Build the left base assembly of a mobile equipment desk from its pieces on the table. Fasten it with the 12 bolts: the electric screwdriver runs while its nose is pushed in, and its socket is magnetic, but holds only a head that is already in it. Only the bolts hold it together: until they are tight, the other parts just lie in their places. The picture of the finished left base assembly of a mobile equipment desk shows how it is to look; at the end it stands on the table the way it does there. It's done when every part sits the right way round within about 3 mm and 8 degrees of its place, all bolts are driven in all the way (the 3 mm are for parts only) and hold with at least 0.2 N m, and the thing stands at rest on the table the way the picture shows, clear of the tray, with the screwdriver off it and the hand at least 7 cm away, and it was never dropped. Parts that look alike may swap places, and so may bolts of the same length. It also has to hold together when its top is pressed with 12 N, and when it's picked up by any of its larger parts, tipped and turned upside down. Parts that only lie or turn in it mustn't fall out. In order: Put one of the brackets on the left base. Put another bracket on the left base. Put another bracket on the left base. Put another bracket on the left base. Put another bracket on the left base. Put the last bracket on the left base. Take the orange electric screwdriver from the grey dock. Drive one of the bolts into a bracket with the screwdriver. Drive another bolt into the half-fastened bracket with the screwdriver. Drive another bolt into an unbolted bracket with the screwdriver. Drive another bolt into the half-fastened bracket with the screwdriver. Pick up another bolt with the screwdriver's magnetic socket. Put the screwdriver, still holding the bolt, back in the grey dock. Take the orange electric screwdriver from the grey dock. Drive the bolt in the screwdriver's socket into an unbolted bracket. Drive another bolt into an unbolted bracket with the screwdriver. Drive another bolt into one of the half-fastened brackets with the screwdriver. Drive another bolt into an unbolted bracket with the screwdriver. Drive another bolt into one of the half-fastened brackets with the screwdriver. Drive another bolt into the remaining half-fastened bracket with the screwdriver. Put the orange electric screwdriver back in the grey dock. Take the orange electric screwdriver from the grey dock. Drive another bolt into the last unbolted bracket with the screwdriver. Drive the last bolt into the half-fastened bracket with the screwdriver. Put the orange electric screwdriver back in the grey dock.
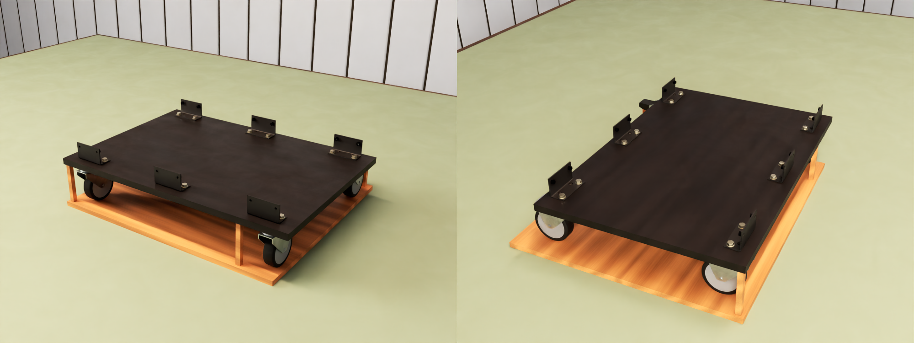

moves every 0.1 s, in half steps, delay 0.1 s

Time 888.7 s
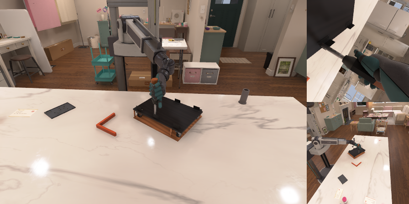C531 R492593415415528455549506413000t565596579i521540585m505532579r489531574l472538572e509568483

hold
hold
hold
R500506498
hold
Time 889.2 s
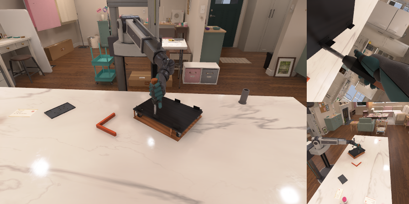C531 R492594415415528455549506413000t565596579i521540585m505532579r489531574l472538572e509568483

R500506500
hold
R500506498
hold
R500508498
